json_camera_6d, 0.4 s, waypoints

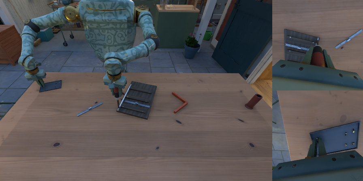R -709 -41 1006, -1 72 69, 95 -21 23, 7. L -109 19 754, -1 72 69, -96 -20 19, 32. Base. Camera 690, 1 -72 -69
{"right": {"position": [-0.709, -0.041, 1.006], "rotation": [-0.309, -0.661, 0.684, 0.951, -0.207, 0.229], "gripper": 0.007}, "left": {"position": [-0.109, 0.019, 0.754], "rotation": [-0.271, 0.664, -0.697, -0.963, -0.196, 0.187], "gripper": 0.032}, "base": [0.000, 0.000, 0.000]}

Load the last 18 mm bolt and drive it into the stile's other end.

{"right": {"position": [-0.709, -0.040, 1.005], "rotation": [-0.309, -0.661, 0.684, 0.951, -0.207, 0.230], "gripper": 0.009}, "left": {"position": [-0.109, 0.023, 0.759], "rotation": [-0.271, 0.662, -0.698, -0.962, -0.198, 0.187], "gripper": 0.022}, "base": [0.000, 0.000, 0.000]}
